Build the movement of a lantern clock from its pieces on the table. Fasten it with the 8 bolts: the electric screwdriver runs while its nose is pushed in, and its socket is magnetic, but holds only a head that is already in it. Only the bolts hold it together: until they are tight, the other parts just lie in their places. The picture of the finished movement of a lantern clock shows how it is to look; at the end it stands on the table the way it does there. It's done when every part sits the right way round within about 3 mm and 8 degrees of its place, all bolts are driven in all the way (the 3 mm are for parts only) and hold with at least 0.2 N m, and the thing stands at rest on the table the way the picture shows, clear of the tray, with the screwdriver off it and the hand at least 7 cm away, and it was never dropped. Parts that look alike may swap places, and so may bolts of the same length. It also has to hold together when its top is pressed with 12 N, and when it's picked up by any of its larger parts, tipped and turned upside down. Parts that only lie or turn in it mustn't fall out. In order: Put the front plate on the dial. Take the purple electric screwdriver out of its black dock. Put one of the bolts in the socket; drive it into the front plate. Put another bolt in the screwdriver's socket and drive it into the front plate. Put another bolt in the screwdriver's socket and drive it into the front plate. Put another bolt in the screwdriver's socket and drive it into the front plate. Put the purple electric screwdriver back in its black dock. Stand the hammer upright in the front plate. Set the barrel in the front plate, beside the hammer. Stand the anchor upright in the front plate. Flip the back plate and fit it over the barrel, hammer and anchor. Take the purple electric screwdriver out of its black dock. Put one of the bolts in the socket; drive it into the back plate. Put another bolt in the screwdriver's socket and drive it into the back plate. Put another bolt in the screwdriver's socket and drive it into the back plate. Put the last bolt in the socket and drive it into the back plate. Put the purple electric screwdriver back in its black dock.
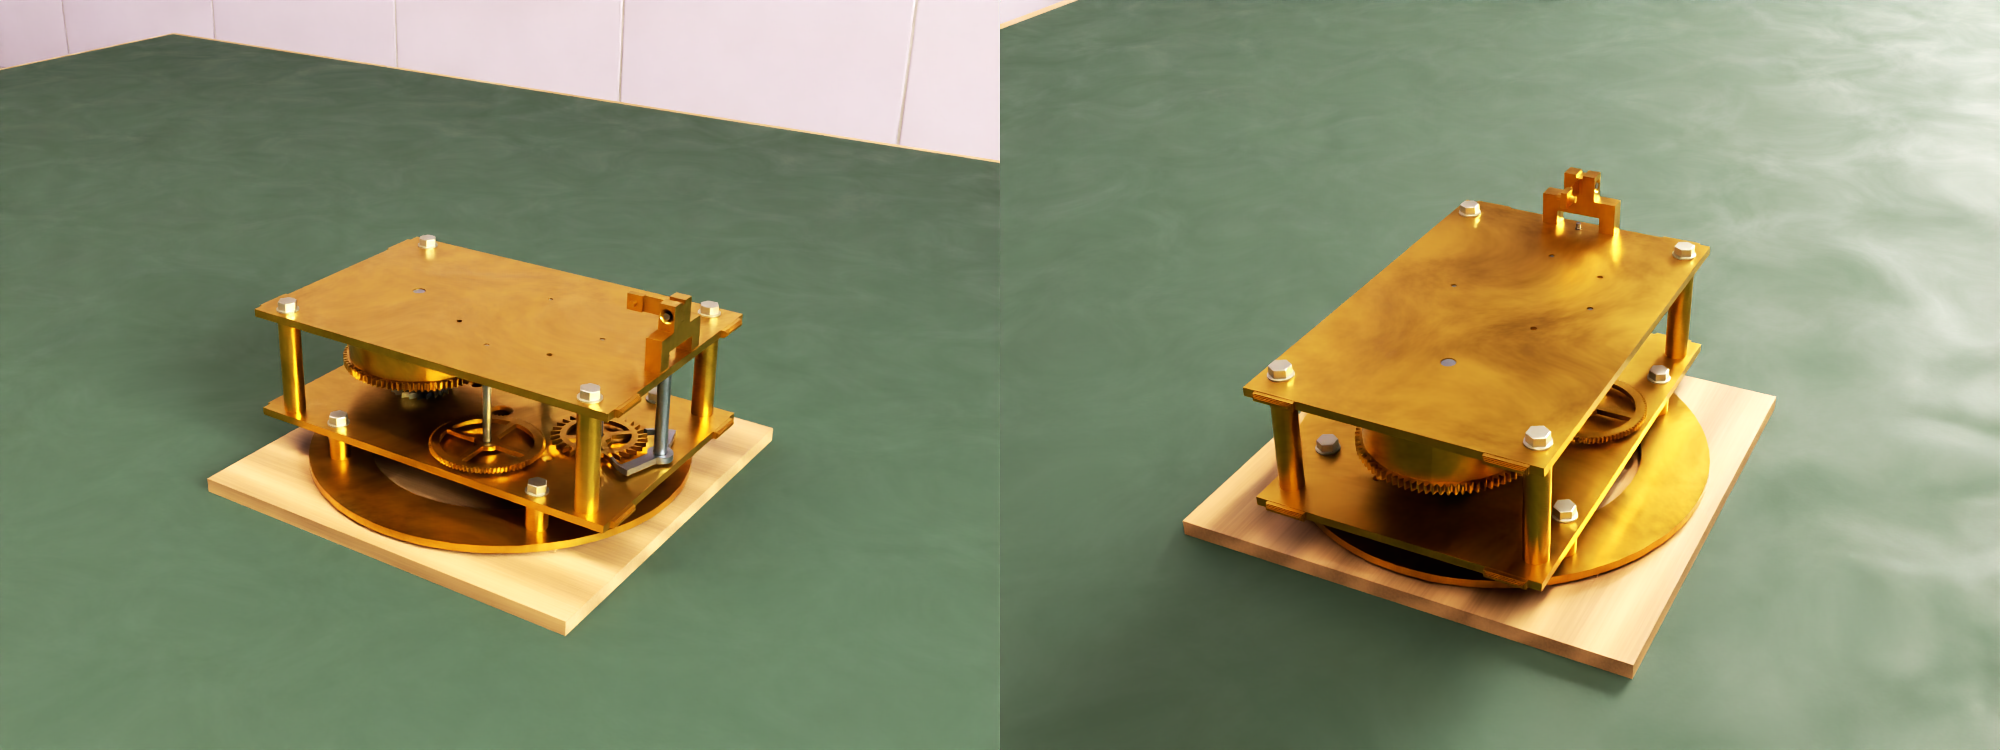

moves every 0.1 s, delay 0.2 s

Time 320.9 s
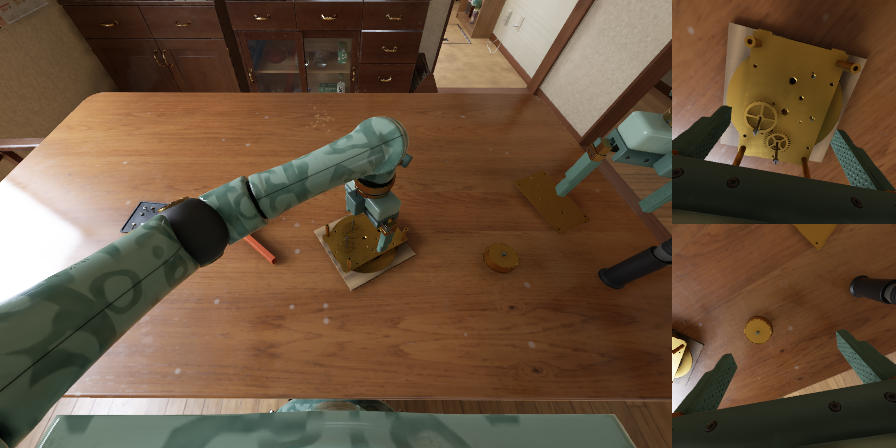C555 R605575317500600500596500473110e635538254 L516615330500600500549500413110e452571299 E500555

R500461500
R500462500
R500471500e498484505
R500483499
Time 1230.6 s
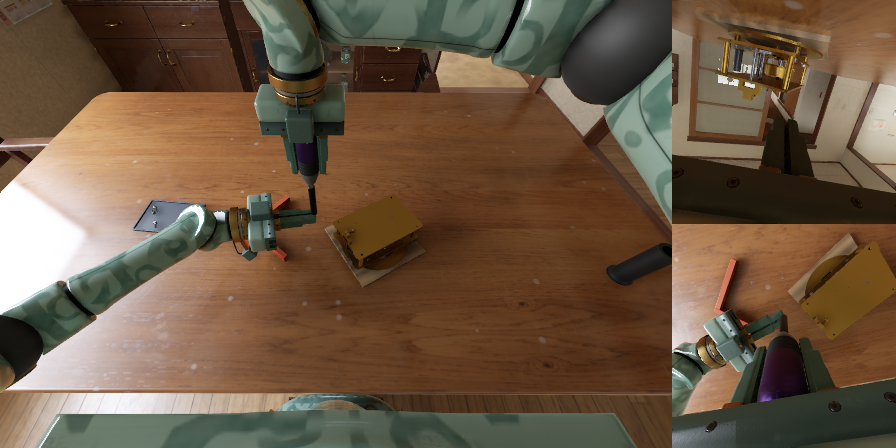C555 R489574331500600500600500499034e558518307 L489607332597511522478499598002e393587265 E500555

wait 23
L500500499500500500519
hold
hold
hold
hold
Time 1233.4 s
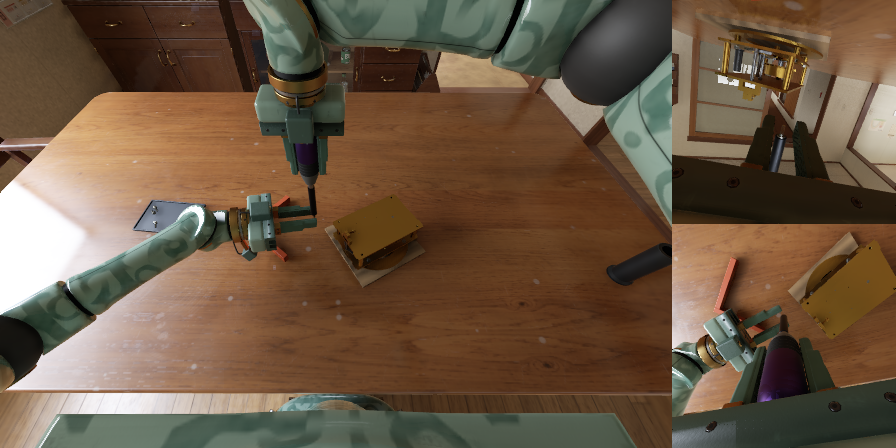C555 R489574331500600500600500499034e558518307 L489607332597511522478499598021e393587265 E500555

L498499499
L495498498
R500497499 L489498497502500501500
R500494499 L484498496506501503500
R502492499 L479500497512502507500
R505492500 L477502499519504512500
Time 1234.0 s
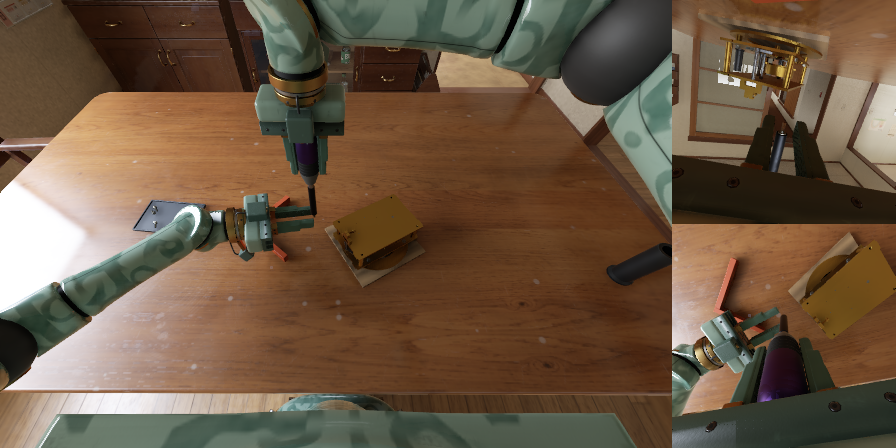C555 R489574331500600500600500499034e558518307 L487607332597512522478498598021e391587263 E500555

R511494500 L477503502525506515500
R516497501 L478505503530508517500
R520501501 L478506503531509518500
R521504500 L478506503531510519500
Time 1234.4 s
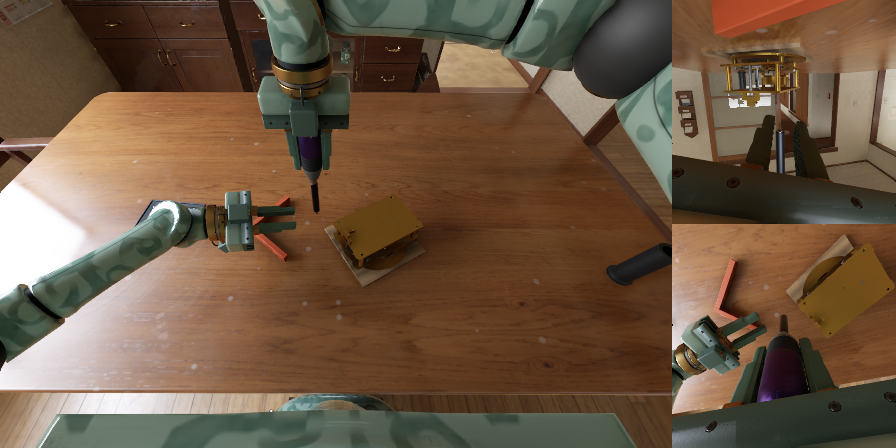C555 R491571331500600500600500499034e560516307 L478608331596521521486470594021e386583261 E500555

R518508499 L478505504531512519500
R513511500 L478505503530514518500
R508512501 L478505503529515518500
R503510500 L477506503528516518500
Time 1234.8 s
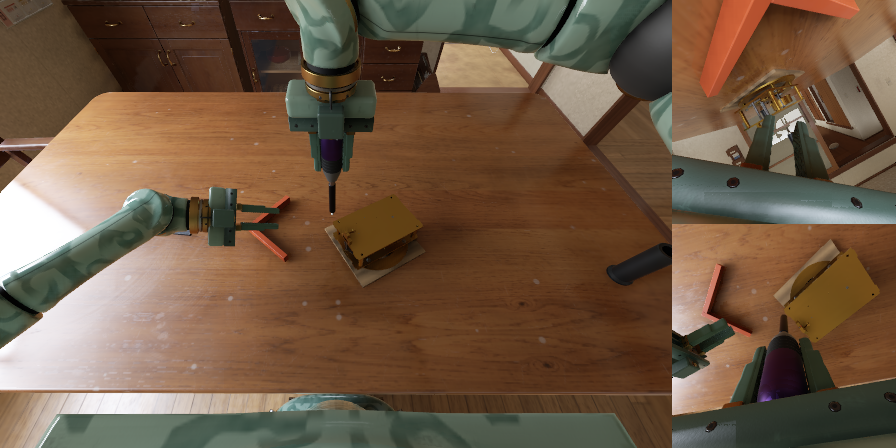C555 R500574331500600500600500499034e569518307 L467611333590539520517427566021e382579261 E500555

R501506500 L477505503528517518500
L478504502527519518500
L477504502526520518500
R500498499 L477504503525521517500
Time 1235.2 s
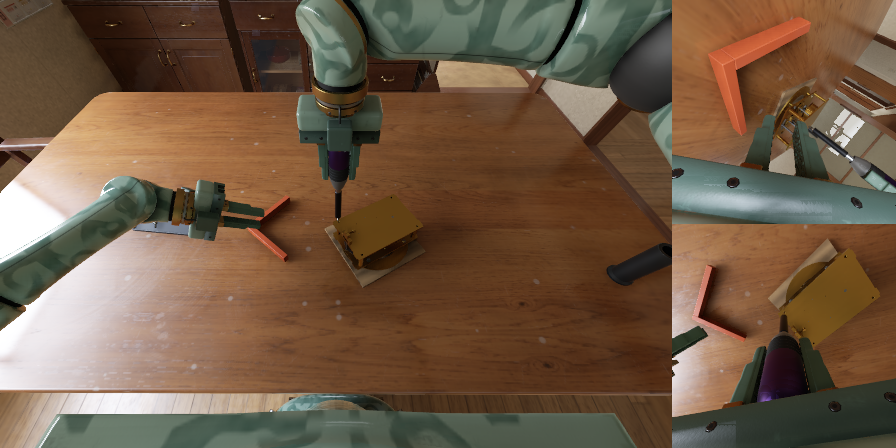C555 R501578332500600500600500499034e570520307 L458613335583553518549416524021e380576261 E500555

L477505503524522517500
L477505503524524517500
L476505503523526517500
L476504503523528517491
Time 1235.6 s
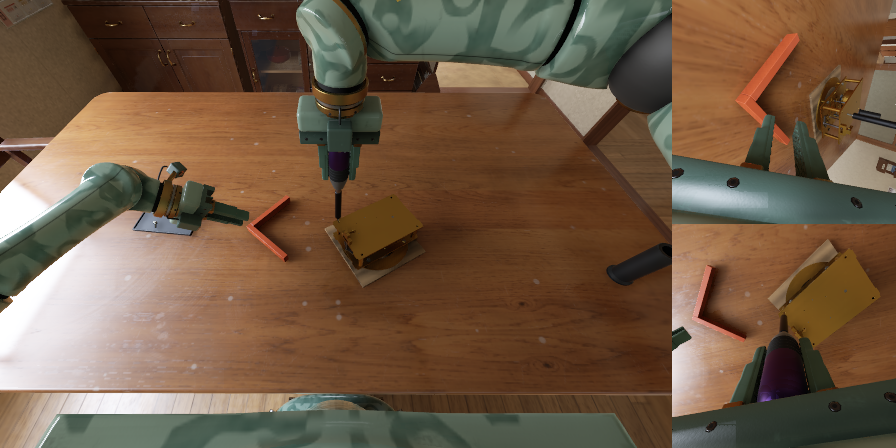C555 R501578332500600500600500499034e570520307 L449615336574565516567428482021e379574261 E500555

L476504503522528517500
L476504503520528517500
L476505503518529516500
L477504502517530516500
